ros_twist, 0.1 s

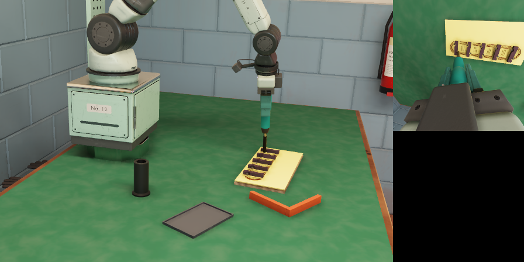R 455 65 170, 4 24 -97, 12 -97 -23, 34. Camera 577 -1385 552, -21 93 -31, 97 24 4

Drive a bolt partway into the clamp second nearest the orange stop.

twist: {linear: {x: -0.011, y: -0.049, z: -0.016}, angular: {x: 0.35, y: -0.03, z: 0.00}}
gripper: {position: 0.000}
